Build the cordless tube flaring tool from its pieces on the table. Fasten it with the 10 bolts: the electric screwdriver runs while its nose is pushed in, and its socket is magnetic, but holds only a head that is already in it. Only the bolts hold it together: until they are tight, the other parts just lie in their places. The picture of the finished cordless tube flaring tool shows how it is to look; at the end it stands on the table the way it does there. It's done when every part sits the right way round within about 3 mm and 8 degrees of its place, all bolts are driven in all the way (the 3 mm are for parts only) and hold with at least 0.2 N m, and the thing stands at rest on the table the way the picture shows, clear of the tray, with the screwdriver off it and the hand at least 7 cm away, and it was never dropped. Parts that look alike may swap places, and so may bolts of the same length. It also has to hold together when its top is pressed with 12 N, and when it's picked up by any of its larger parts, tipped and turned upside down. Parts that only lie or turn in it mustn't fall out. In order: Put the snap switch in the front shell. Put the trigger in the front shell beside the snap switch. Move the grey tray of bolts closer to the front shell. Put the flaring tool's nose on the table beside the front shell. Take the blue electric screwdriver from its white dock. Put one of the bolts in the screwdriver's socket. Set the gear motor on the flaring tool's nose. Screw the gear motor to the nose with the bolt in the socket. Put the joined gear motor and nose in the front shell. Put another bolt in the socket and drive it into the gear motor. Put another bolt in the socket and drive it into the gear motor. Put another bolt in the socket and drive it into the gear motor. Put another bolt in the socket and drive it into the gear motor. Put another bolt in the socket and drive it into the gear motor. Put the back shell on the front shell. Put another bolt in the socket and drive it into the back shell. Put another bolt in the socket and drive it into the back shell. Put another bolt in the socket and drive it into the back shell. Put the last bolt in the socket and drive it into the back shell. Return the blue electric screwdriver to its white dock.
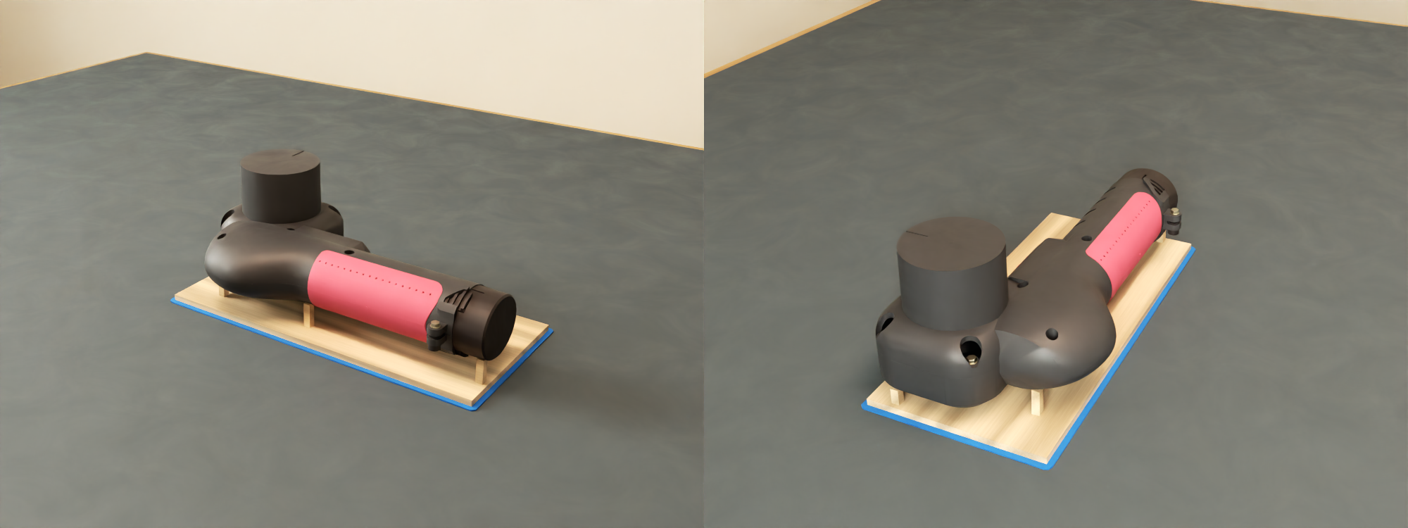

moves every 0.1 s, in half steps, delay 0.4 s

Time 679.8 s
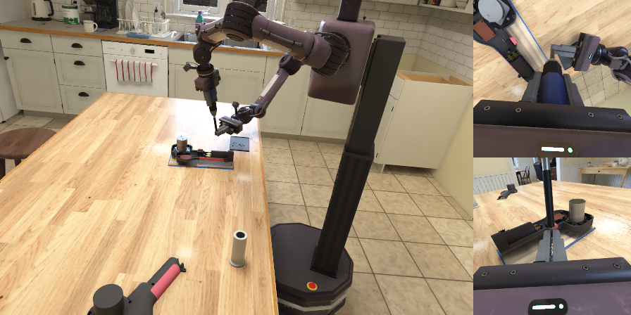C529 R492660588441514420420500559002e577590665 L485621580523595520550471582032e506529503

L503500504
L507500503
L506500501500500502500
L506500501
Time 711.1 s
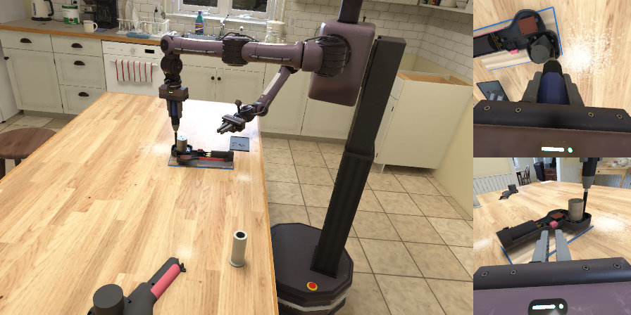C529 R495659592441514420419500559010e579589669 L448637573506600506404504528032e505556532

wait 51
R500492498 L503512493
R500478498 L503500493
R500462500 L501484494e500486500
R502442500 L497464496
R506438499 L495442497
R506452499 L498422502
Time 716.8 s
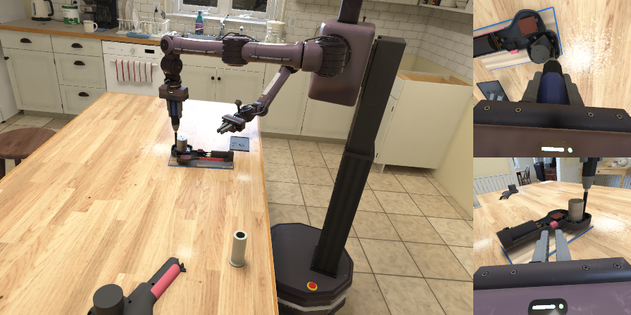C529 R495658592441514420420500559010e579589669 L448637573506600506404504528032e505555531

R504470499 L500424502
R504486499 L502442500
L506468497
L507486495
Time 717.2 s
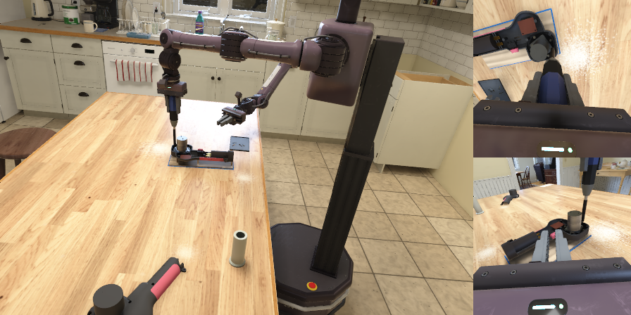C529 R494648592441514420420500560010e580581675 L446630573505600505404504528032e505550531

hold
R502498498
hold
hold
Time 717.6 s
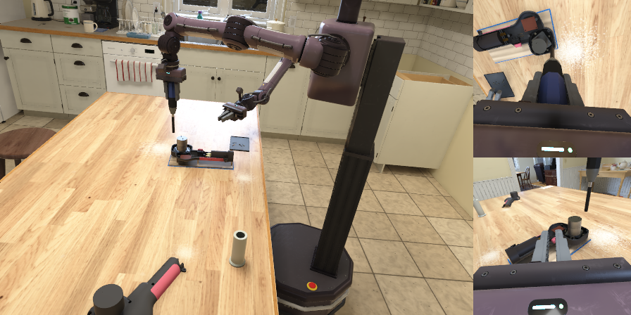C529 R495644593441514420420500559010e581578676 L445618574505600505404503528032e507542535

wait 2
B499503501
B497511506
B495522512
B492534517
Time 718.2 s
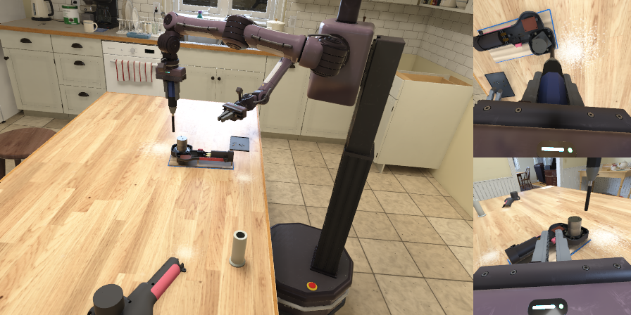C529 R495644592441514420420500559010e581578676 L445617574505600505404503529032e507541534

B489544522
B486551527
B485556529
B484559530
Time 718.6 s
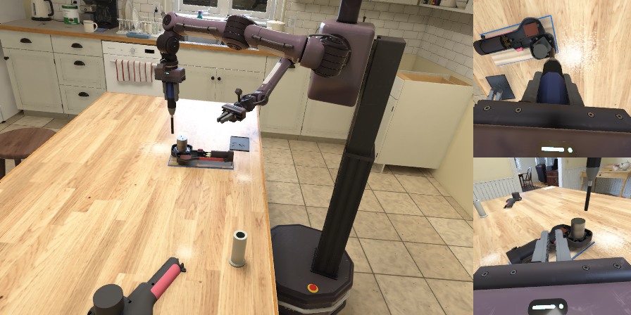C529 R494644587443513419418500558010e578578671 L444617567505600504404503527032e506541528

B484559531
L510498498 B485557530
B486553528
B488546524
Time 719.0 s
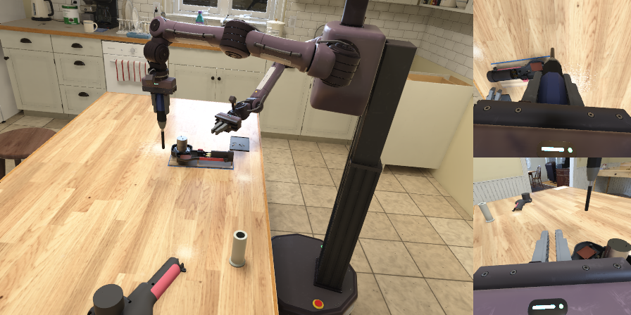C529 R489644553449514415414500551010e567578645 L441617529504600506402503519032e507541496

B490538520
B493528514
B496516508
B499506504
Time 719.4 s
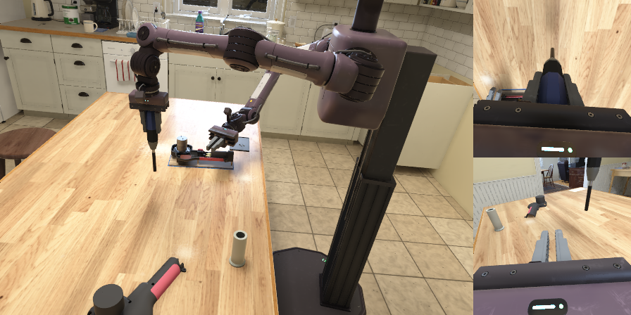C529 R488644515457514411410500543010e557578614 L442617487504600506401503510032e511541461

B500507504
B500517509
B500530515
B500541520
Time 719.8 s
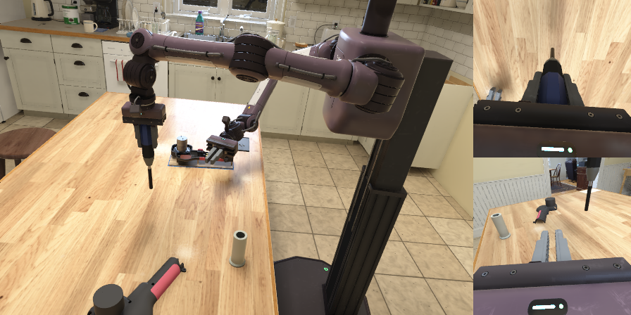C529 R489644495461514409408500539010e553578598 L445617465504600507400503505032e514541444

B499549524
B498555527
B498558529
B498559530
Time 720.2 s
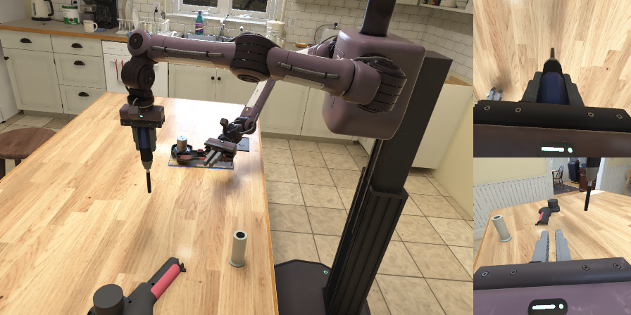C529 R488644488464513408407500537010e549578589 L445617457503600505400503503032e514541434

B498558530
B499555528
B499550525
B499544522
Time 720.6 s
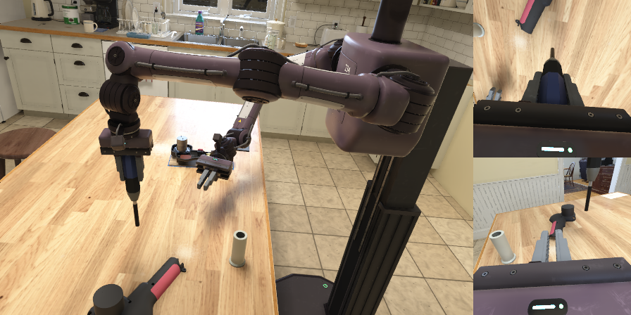C529 R486644452472514405404500529010e539578560 L445618417503600507400503494032e517541402

B499534517
B500523512
B500512506
B501506503
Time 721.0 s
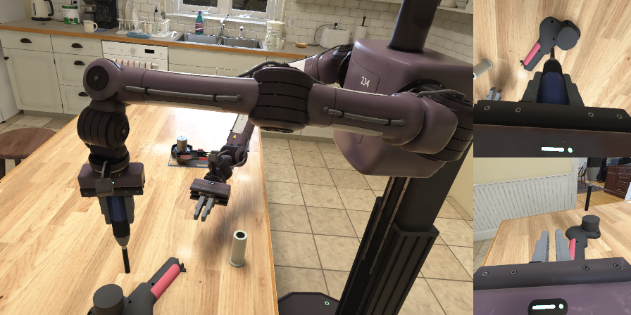C529 R488644416480514403402500520010e531578529 L450618378502600507401503486032e523541369

B502510505
B505521511
B508534517
B510544523
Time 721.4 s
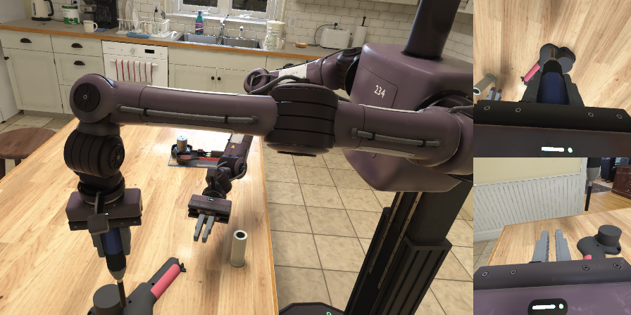C529 R490644400484514402401500516010e529578514 L454617360502600507402503482032e527541355

B510551527
B511556529
B512559530
B513559530
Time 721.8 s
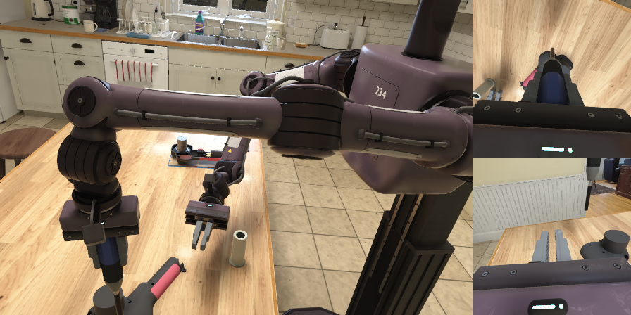C529 R490644390487513402401500513010e525578503 L455617349502600506402503479032e528541343

B512557530
B511552528
B510546525
B508538520
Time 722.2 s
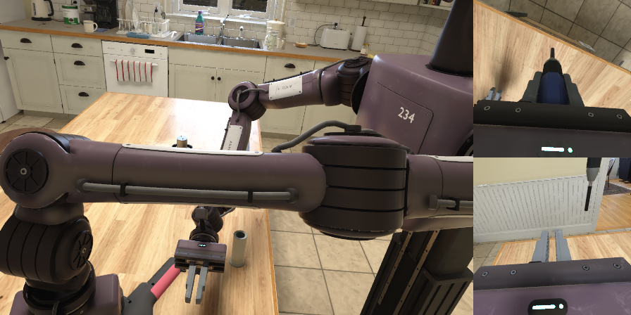C529 R491644352496514401400500504010e516578470 L460617309501600507405503470032e533541311

B506529515
B504517509
hold
hold
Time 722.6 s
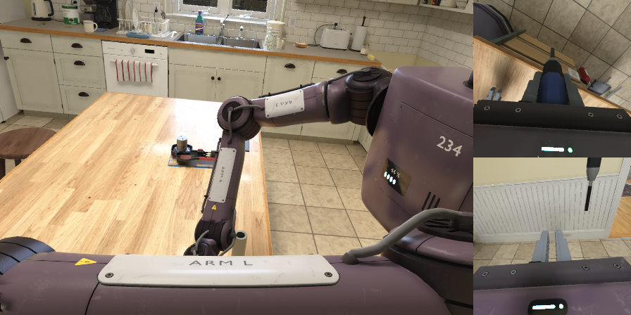C529 R496644317504514401400500496010e510578438 L468618271501600508407503462032e541541281

hold
hold
hold
hold
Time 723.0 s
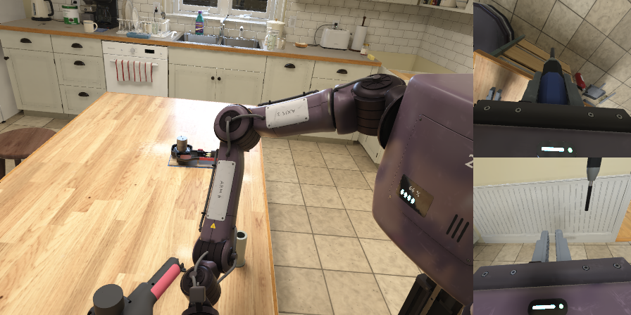C529 R498644305507514401400500493010e509578426 L472617258500600508409503459032e545541270

hold
hold
hold
hold
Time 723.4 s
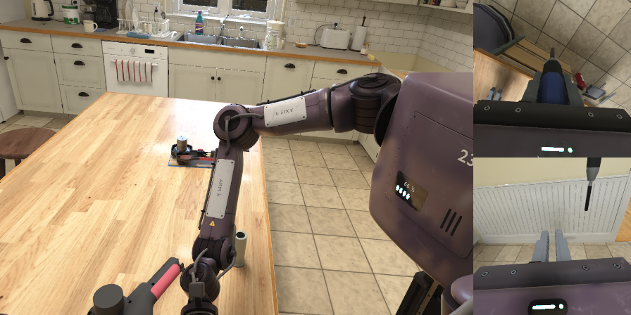C529 R498644307507514401400500493010e509578426 L472617260500600507409503460032e544541271

L509496503
hold
hold
hold
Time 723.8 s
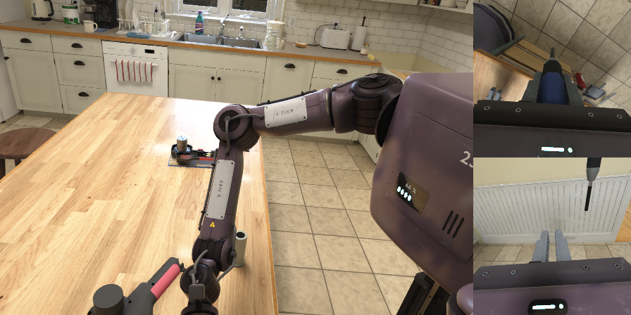C529 R498644306507514401400500493010e509578426 L472617259500600507409503459032e544541270

hold
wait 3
R501498504502500498504
R490500514510502488500
R477502529520506476513
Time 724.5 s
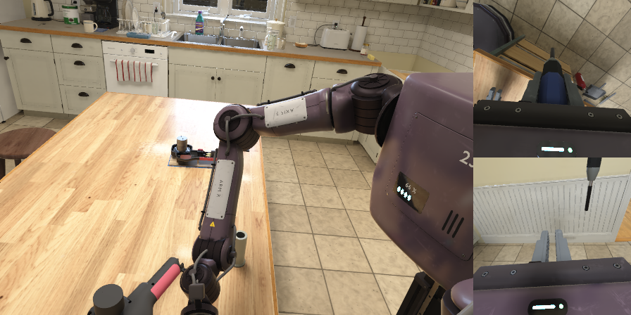C529 R498644306507514401400500493010e509578426 L472617260500600507409503460032e544541271

R460502548533512460500
R448504562543518446523
R440504572549524443500
R438504576553530442511
R436502576553536444500
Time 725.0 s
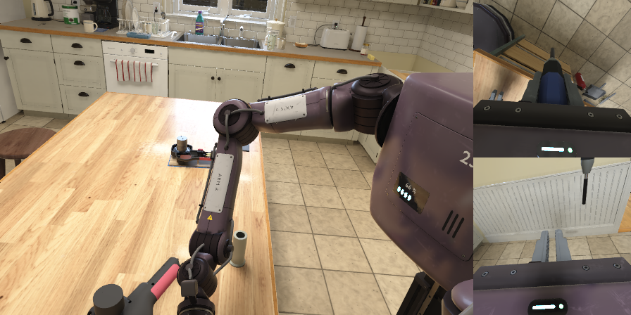C529 R496644308507519402400507494010e508575429 L472617259500600507409503459032e544541271

R435504579553542446510e490446492
R435504579552548450500
R435504579553552456510
R435502581552556462500
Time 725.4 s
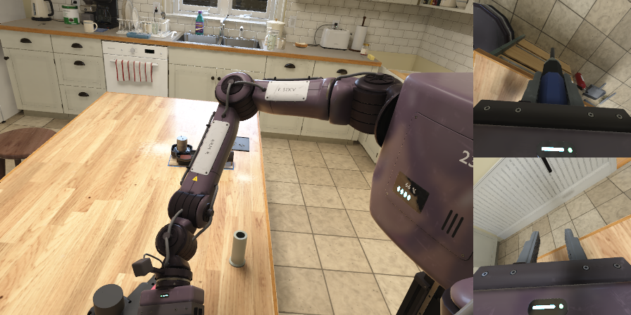C529 R482646325506552415415548523043e508561437 L472617260500600507409503459032e544541271

R437500582551560467509
R437498582552564472500
R437498580551566479510
R437498580550566485500
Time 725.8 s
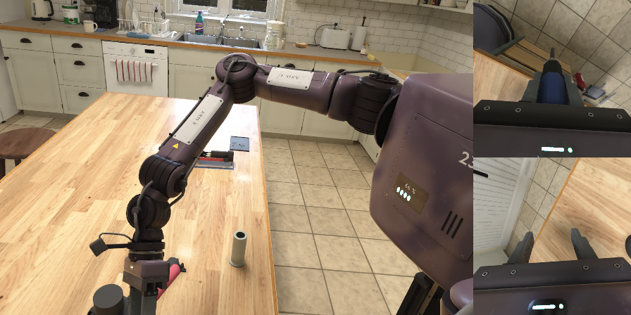C529 R467647342504579439454556569063e507551436 L472617260500600507409503459032e544542271

R440504576547564492504
R457526554536548498500
R476548535524530500500
R491550518512514500500
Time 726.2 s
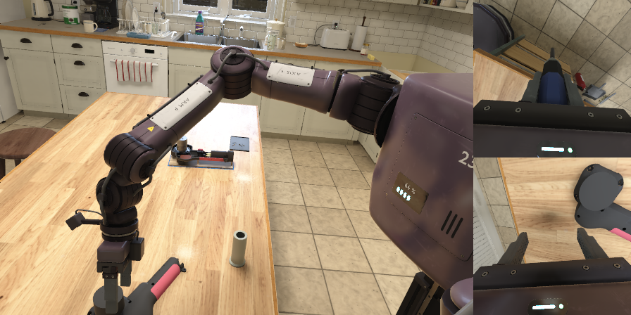C529 R452647361502596472506528596082e503546426 L472617260500600507409503459032e544541271

R499536504504504501500
R504518501
hold
hold
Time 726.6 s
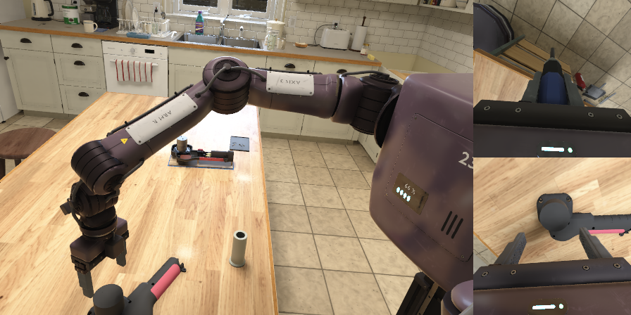C529 R442653374501600498542501591086e501550410 L472617259500600507409503459032e544541271

hold
hold
hold
hold
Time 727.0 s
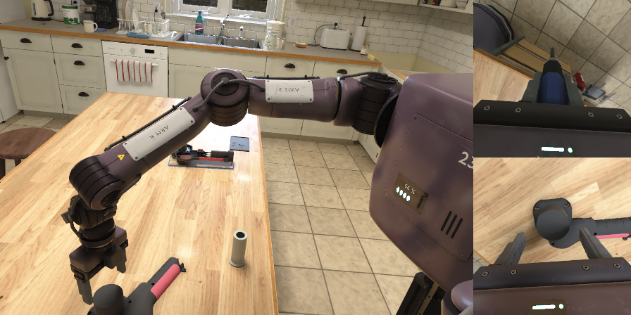C529 R441658374501600500544500590086e501554407 L472617260500600507409503459032e544541271

hold
hold
hold
hold
hold
hold
hold
hold
R504498501
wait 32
R504500501
R505512503
R507528503
R507538503
R505542503
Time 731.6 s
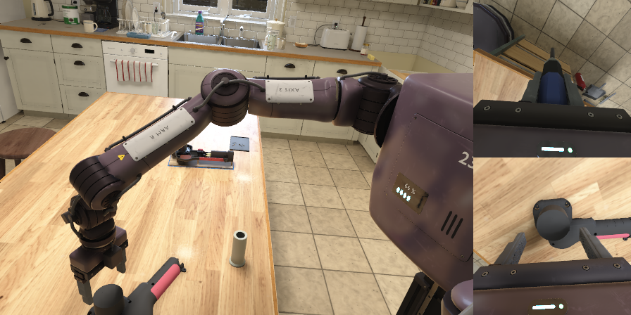C529 R441658374500600500544500590086e501554407 L472617259500600507409503459032e544541271

R504538501
R506532501
R506522501
R504514501
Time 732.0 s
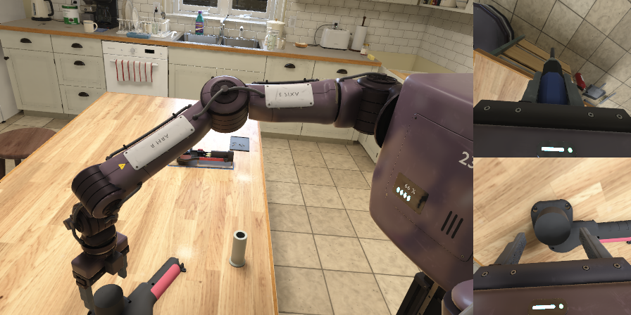C529 R441664374501600500544499590086e501558406 L472617259500600507409503459032e544541271

R505506503
hold
hold
R504498501
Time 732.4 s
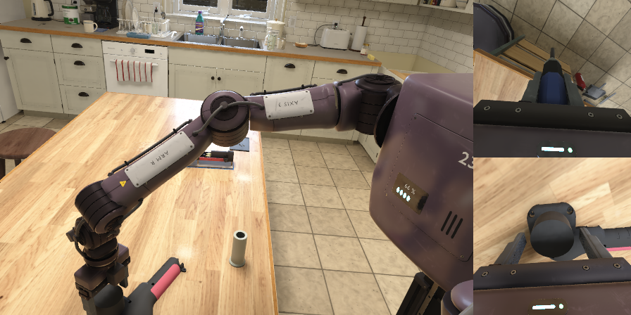C529 R441671374501600500544499590086e502564402 L472617259500600507409503459032e544541271

hold
hold
hold
hold
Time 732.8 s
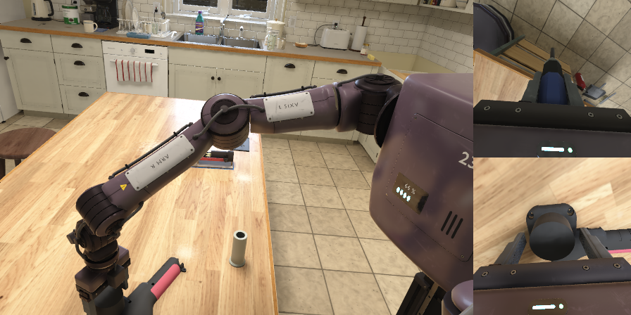C529 R441673375501600500544500590086e502565402 L472617259500600507409503459032e544541271

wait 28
R507496503498500500460
R507496503498500500460
R505496503500500500460
R504498501500500500460
R506498501500500500460
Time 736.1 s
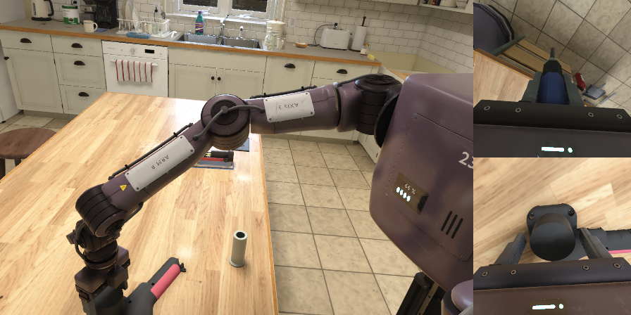C529 R441673374500600500544500590086e502565402 L472617259500600507409503459032e544541271

R506498501500500502490
R506498501500500502490
R506498501500500500490
hold
